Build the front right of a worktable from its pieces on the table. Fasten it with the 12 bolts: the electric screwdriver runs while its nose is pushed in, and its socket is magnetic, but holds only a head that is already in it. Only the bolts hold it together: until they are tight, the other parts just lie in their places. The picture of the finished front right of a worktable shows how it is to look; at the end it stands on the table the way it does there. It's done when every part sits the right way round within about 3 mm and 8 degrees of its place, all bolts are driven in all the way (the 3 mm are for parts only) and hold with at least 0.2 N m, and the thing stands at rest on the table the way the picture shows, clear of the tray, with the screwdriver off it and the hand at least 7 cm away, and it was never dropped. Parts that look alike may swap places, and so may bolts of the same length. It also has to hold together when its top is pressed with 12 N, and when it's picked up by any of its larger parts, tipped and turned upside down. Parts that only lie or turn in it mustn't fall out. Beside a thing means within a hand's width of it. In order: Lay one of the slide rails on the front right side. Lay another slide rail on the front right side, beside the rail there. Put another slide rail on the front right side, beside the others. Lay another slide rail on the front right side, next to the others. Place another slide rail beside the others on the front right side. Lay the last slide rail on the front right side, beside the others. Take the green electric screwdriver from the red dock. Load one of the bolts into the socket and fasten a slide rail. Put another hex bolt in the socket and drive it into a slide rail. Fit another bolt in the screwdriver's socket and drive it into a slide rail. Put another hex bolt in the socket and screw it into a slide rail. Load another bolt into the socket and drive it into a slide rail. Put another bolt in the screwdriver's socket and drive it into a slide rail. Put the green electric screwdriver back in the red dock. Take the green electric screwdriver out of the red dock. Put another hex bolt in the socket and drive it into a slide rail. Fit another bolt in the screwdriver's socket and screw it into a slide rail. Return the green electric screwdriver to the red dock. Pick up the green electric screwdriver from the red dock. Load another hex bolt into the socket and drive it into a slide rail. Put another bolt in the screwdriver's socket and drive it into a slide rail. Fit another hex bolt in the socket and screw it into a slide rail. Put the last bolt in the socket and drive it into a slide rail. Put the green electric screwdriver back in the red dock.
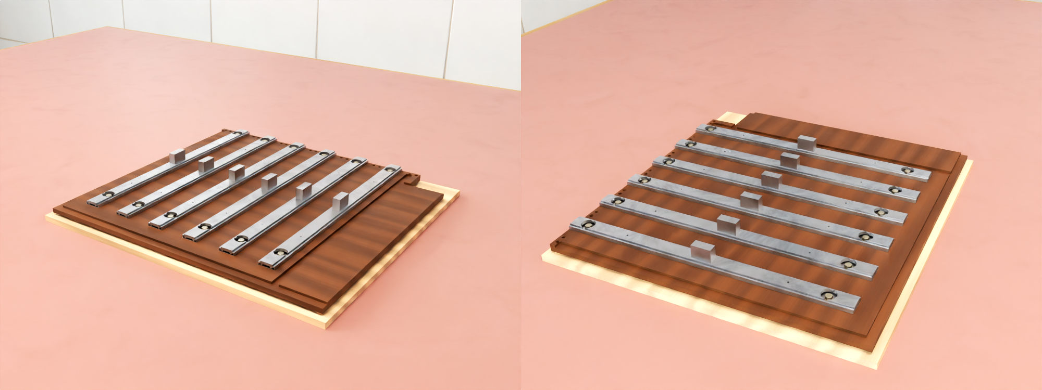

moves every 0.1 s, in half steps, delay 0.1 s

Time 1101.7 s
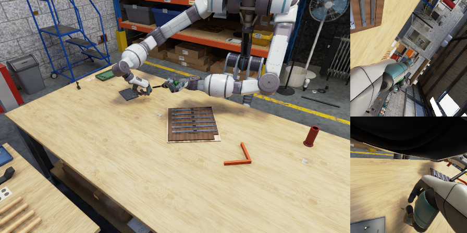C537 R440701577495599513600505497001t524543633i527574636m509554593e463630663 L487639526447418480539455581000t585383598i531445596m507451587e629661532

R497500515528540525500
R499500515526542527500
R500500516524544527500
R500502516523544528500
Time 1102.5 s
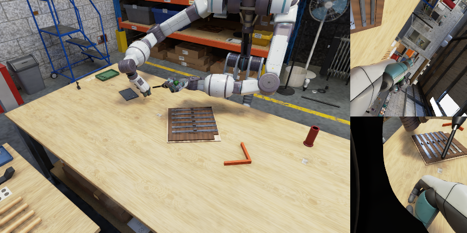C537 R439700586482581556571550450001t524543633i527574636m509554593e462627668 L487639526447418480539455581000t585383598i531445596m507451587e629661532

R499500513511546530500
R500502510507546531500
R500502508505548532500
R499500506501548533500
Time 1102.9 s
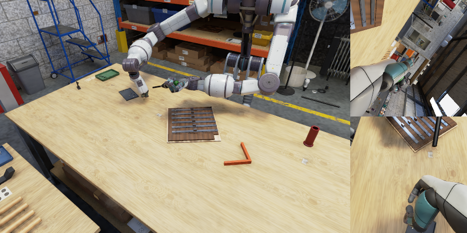C537 R438700588487572568537567436001t524543633i527574636m509554593e462626672 L487639526447418480539455581000t585383598i531445596m507451587e629661532

R501500506499548531500
R501500506497546531500
R499500506492546530500
R498498502488546531500
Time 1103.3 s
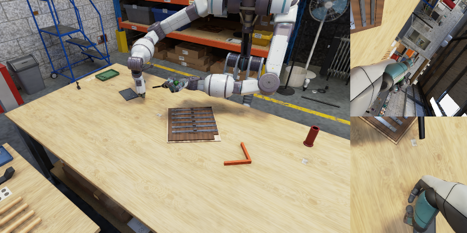C537 R439700590496570572496571430001t524543633i527574636m509554593e463625677 L487639526447418480539455581000t585383598i531445596m507451587e629661532

R498498502486546530500
R498498502484546528500
R500498500482546529500
R500498498477544528500e505490534
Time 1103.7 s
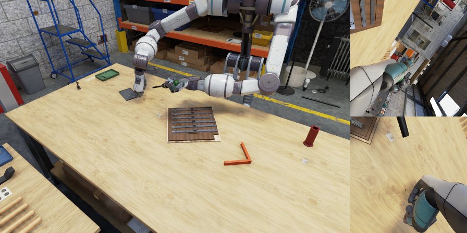C537 R438700590504576564457559432001t524543633i527574636m509554593e464624684 L487639526447418480539455581000t585383598i531445596m507451587e629661532

R500498498475544526500
R500496498473544524500
R505498495468542521500
R505498495465540520500
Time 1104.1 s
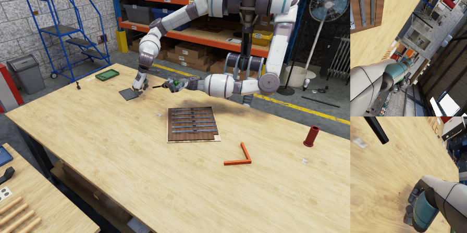C537 R438700589507588547426537444001t524543633i527574636m509554593e466623691 L487639526447418480539455581000t585383598i531445596m507451587e629661532

R507498494463538518500
R507498492460538515500
R508500492457536511500
R508508492459532511500
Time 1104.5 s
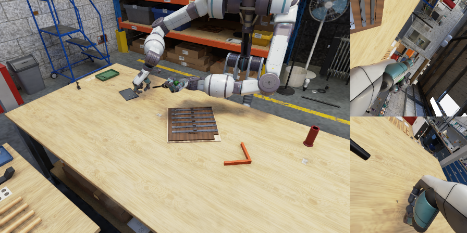C537 R440700586505598520408513462001t524543633i527574636m509554593e470624700 L487639526446418480539455581000t585383598i531445596m507451587e629661532

R507526494467526509500
R505540495477518505500e538542516
R503544495
R500538498
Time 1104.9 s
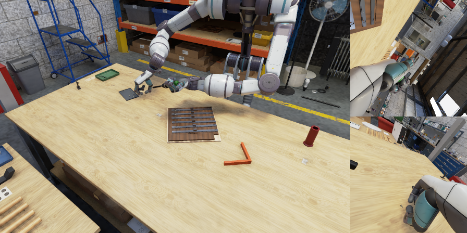C537 R441705583501600495402500479001t524543633i527574636m509554593e479631706 L487639526446418480539455581000t585383598i531445596m507452587e629661532

R500526500
hold
hold
hold
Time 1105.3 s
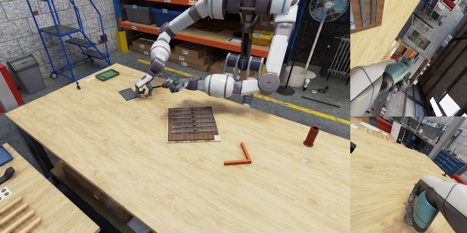C537 R441710583501600493402499480001t524543633i527574636m509554593e481635706 L487639526447418480539455581000t585383598i531445596m507452587e629661532

hold
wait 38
R500502498
R499506494
R498508490
